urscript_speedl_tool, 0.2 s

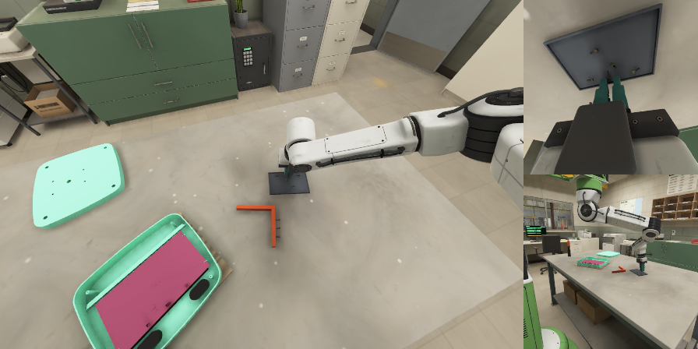R 105 557 392, 0 99 17, -100 0 3, 11. Base. Head -20 56. Camera 1344, 0 83 56, 100 0 0

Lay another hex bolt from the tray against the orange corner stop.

speedl(in_tool([-0.002, -0.002, -0.001, 0.00, 0.00, 0.00]), a=5)
rq_move(225)
set_base([0.000, 0.000, 0.00])
set_head([0.00, 0.00])
